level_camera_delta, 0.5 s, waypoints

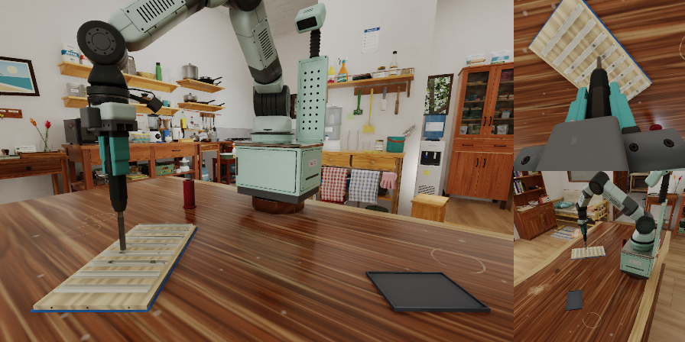R -282 70 456, 0 100 0, -84 0 54, 28. Camera 270, 0 16 99, 100 -1 0

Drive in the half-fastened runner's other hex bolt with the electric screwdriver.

R490505508500500500472
